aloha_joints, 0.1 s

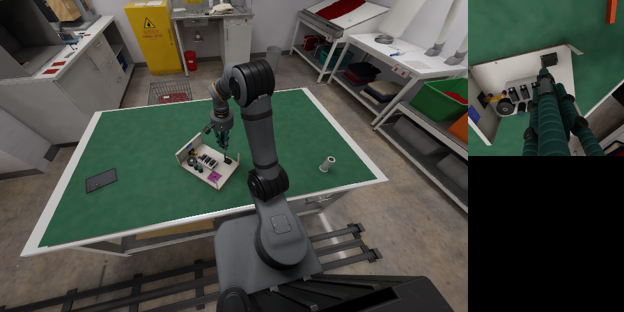R joints 1 -16 22 108 -16 58 15, 544 85 156, -1 0 -100, -27 -96 0, 30. Torso joints 707. Base. Camera 12 153 772, 58 -13 -80, -22 -98 0
[0.013, -0.275, 0.390, 1.887, -0.275, 1.017, 0.263, 0.23, 0.707, 0.000, 0.000, 0.000]

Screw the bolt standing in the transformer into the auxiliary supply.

[0.014, -0.275, 0.386, 1.880, -0.279, 1.033, 0.255, 0.00, 0.707, 0.000, 0.000, 0.000]
